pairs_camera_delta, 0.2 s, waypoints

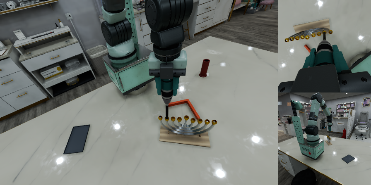R 90 -8 404, 15 72 68, -97 -3 25, 37. Camera 1330, -15 -72 -68

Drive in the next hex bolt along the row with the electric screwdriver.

position x=+0 y=+1 z=+3 rotation rx=+0.5 ry=-0.1 rz=+0.0 grip=-16
